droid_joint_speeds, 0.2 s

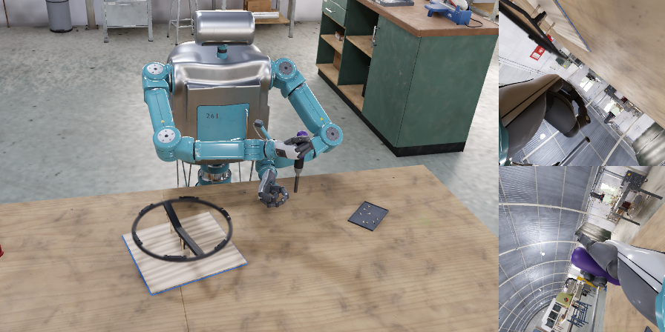R joints 77 3 -81 82 125 27 42, 565 210 353, -1 92 39, 100 2 -3, 0, tips 64 97 78, 21 30 78, 5 27 64. L joints 56 32 -83 111 -39 -71 -4, 582 119 132, 87 50 3, -50 86 12, 0, tips 18 -41 105, 20 -54 107, 7 -45 63. Torso joints 237. Base. Camera 1863 -365 1093, -82 23 -52, 24 97 5

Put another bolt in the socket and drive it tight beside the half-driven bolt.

[-0.02, -0.01, 0.01, 0.01, -0.03, 0.02, 0.01, 1.00, 0.000, 0.000, 0.000, 0.000, 0.000, 0.000, 0.000, 0.000, 0.000, 0.00, 0.00, 0.00, 0.00, 0.00, 0.00, 0.00, 1.00, 0.000, 0.000, 0.000, 0.000, 0.000, 0.000, 0.000, 0.000, 0.000, 0.000, 0.000, 0.000, 0.00]
